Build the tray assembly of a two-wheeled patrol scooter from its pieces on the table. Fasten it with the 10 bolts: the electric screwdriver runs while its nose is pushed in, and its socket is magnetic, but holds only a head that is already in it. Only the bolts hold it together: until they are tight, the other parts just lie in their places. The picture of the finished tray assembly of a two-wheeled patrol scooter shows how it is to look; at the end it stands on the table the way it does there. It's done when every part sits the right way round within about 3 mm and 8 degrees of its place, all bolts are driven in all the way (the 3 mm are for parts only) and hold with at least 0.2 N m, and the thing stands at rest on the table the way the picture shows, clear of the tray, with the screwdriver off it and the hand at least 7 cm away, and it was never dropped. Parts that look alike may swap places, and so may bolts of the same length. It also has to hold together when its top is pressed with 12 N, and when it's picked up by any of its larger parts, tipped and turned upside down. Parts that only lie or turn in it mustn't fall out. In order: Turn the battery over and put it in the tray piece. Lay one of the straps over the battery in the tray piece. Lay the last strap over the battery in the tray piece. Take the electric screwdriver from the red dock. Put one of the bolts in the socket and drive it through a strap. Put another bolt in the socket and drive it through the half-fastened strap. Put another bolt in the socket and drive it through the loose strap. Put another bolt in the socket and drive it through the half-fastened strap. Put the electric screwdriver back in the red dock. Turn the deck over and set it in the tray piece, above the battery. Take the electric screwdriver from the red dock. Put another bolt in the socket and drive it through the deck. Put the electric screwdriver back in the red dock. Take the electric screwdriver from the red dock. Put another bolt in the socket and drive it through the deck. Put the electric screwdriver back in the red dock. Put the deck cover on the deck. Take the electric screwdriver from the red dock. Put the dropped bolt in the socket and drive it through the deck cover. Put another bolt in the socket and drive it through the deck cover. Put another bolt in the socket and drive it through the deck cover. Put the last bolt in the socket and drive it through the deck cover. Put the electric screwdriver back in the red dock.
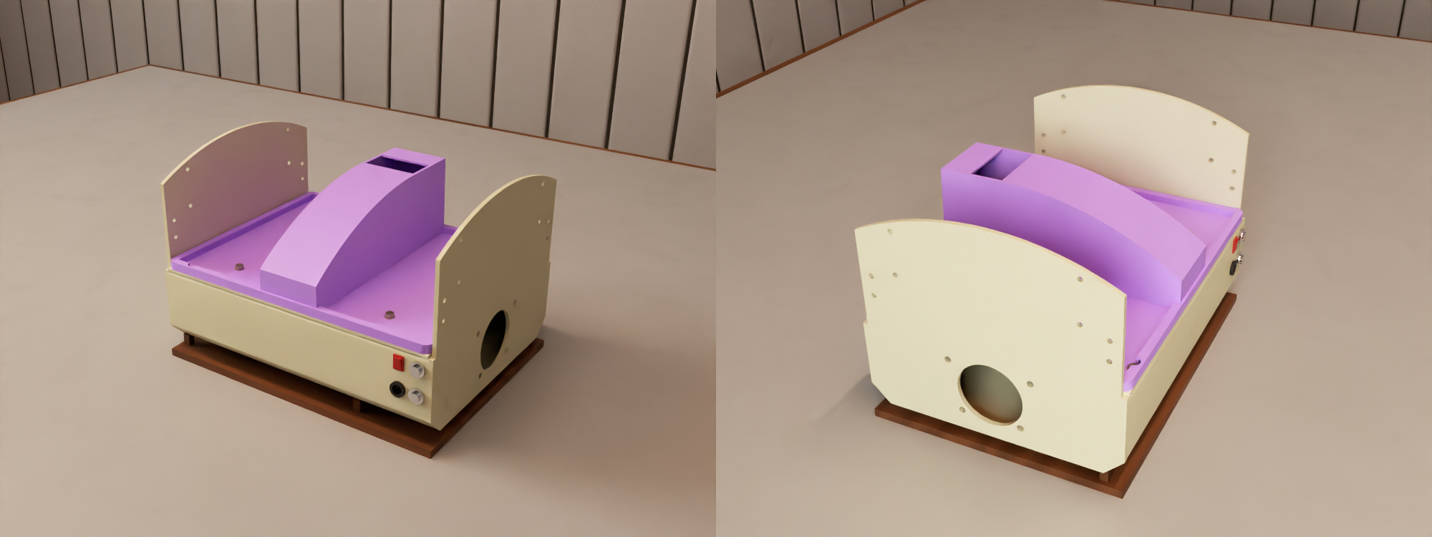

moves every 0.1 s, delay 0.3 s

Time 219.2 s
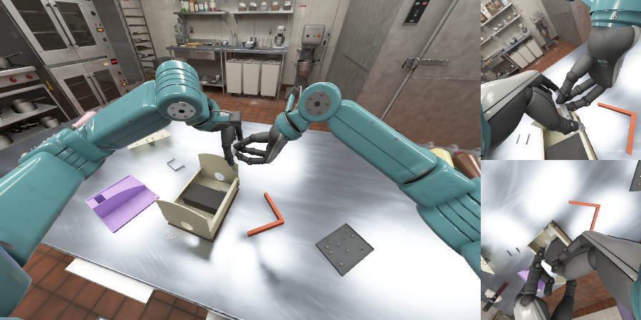C540 R498566339408526528524596490000t516539624i522549625m505551625e583553280 L496567339521598497472503404049t515495625i516405627m506456568e412552313 E516541

Li500503501
Lm500499498
Lt500492500
hold
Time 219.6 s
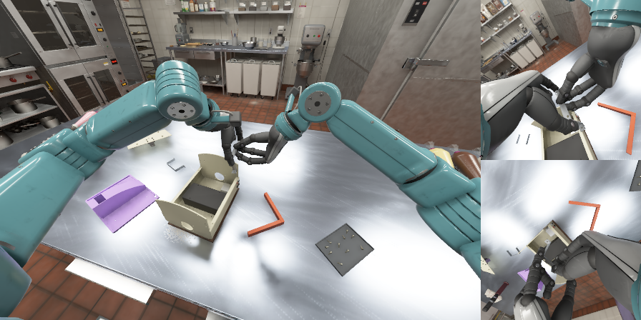C540 R498566339408526528524596490000t516539624i522549625m505551625e583553280 L496567339521598497472503404049t515495625i515405627m507456564e412552313 E516541

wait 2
Rt501510496i499495498m500497498
Rt500501500i500499500m500499500
Rt500499500i500501500m500501500
Rt500499500i500502501m500502500
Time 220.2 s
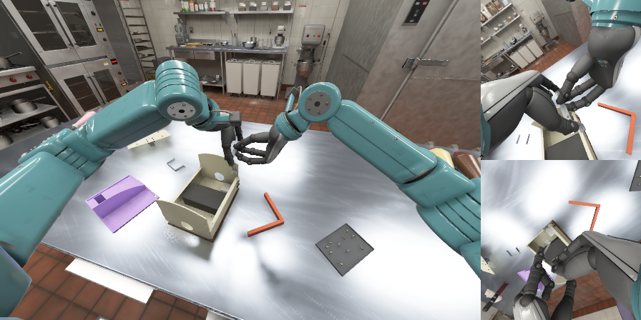C540 R498566339408526528524596490000t516539624i522549625m505551625e583553280 L496567339521598497472503404051t515496624i515403627m506455563e412552313 E516541

Rt500499500i500503501m500503500
Rt500498500i500504501m500503500
Rt500492500i500512500m500508500
Rt499487500i499516500m500513500
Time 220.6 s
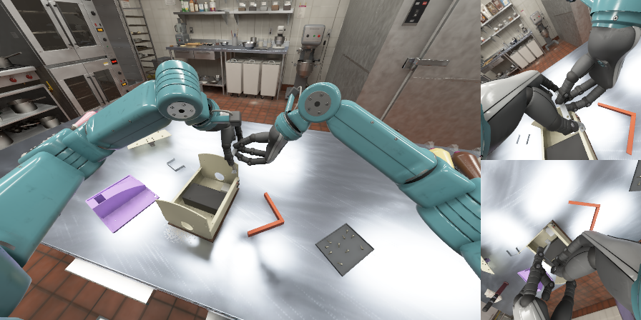C540 R498566339408526528524596490000t516536624i522550625m505552625e583553280 L496567339521598497472503404051t515496624i515403627m506455563e412552313 E516541

Rt499488500i500517500m500513500
Rt499494500i500510499
hold
hold
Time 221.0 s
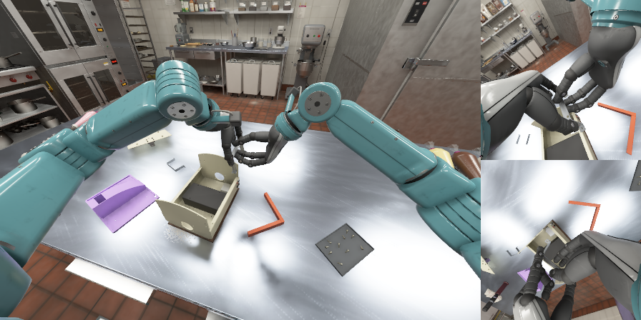C540 R498566338408526528524596490021t516527625i521562626m505563625e583553280 L496567339521598497472503404051t515496624i515403626m506455563e412552313 E516541

Rm499501500
Rt500497500
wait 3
Rt500497500 Lt501491500
Rt500497501
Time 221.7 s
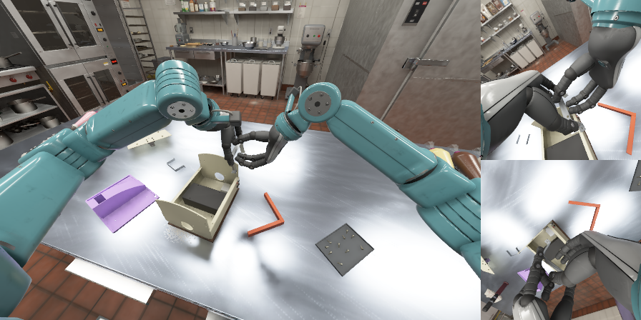C540 R498566338408526528524596490030t515525624i522569625m504569625e584553280 L496567339521598497472503404051t515495624i515403626m506455562e412552313 E516541

hold
Rt500497501 Lt501492500
Rt500496501
hold
Lt500492500
hold
hold
hold
Rt501496500
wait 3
Rt501495500
R505498498 L495502502
R513495495 L487504504e486499494
R521495493t500500501 L480507504501500501500
R525494493t499503500 L476510502501501502500
R529496495501496497500t499504500 L474515496500502504500
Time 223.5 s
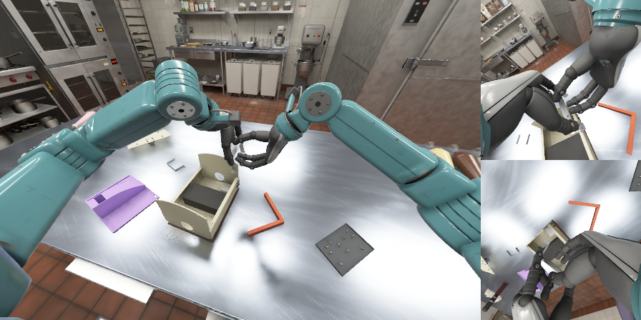C540 R499565338408526528524597490032t516522624i522569625m504569625e584553279 L495568339521598496471502404051t516495624i515403626m506455562e412552313 E516541

R532499498504492492500 L472519488500502506500
R537500499507487488500e515486493 L476527487501503507500
R542502500509482484500 L484536492502504508500
R543503501510480482500 L493542498502504508500
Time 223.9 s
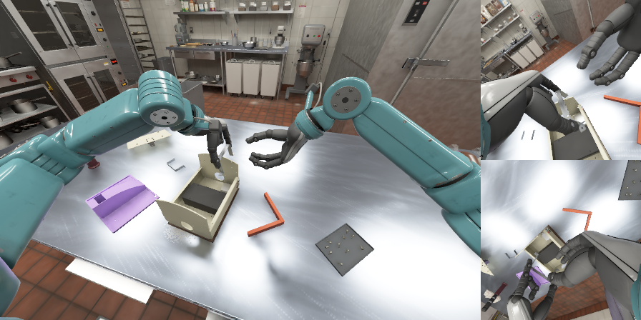C540 R509563335408527526526596491032t515523624i522569625m504569625e592553276 L486572339518598497470502405051t516495624i515403626m506455562e402553308 E516541

R541505503510480481500 L498545502501503508500
R542503502511480481500 L500540501501502506500
R543502500511479481500 L500533499501502504500
R544502499511479481500 L500526498
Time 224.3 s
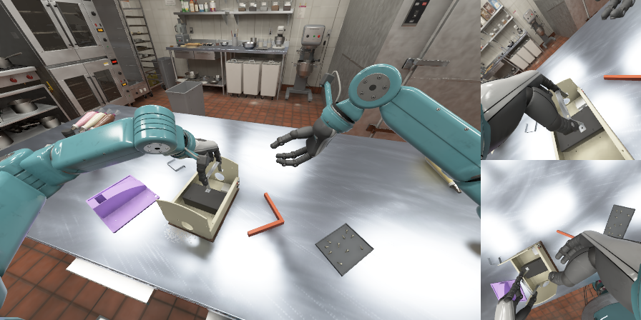C540 R527565335411545509546588511030t515524624i522569625m504569625e598548273 L478587336507600499465501406051t516495624i515403626m506455562e395557303 E516541

R543502501511480481500 L499521498500500501500
R541502501511480481500 L499514498
R540501500511480481500e515490487
R540501499510480481500 L500501500e499497501
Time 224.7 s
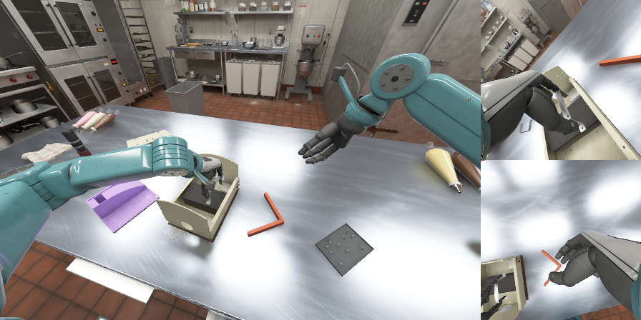C540 R543567334425565495559572537030t515524624i522569625m504569625e603543270 L477601336500600500462500407051t516495624i515403626m506455562e396564301 E516541

R541502500510480481500
R542503500511480481500
R542504499511479481500
R541504498510480482500
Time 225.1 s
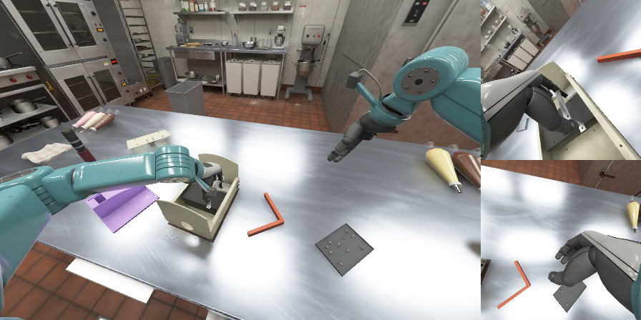C540 R562568334449585488561546565030t515524624i522569625m504569625e609539264 L477605336500600500463500407051t516495624i515403626m506455562e396564301 E516541

R540504498510481483500
R534504498509484485500
R526504498506488489500
R515503499503493494500
